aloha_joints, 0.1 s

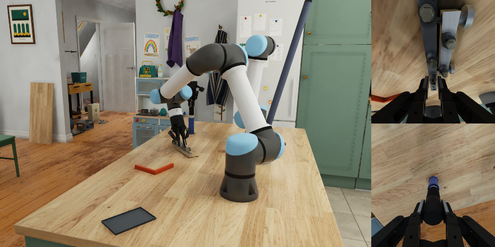R joints -21 -7 116 109 90 -1, 498 -446 215, 0 -1 -100, 35 94 -1, 33. L joints 37 33 88 94 93 167, 426 -4 61, -33 32 -89, -76 -65 5, 18. Camera -58 1540 522, 28 -94 -21, -96 -29 1
[0.639, 0.571, 1.537, 1.635, 1.619, 2.918, 0.21, -0.364, -0.120, 2.029, 1.907, 1.575, -0.009, 0.39]

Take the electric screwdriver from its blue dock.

[0.639, 0.570, 1.537, 1.635, 1.619, 2.918, 0.21, -0.364, -0.138, 1.985, 1.846, 1.576, -0.009, 0.27]
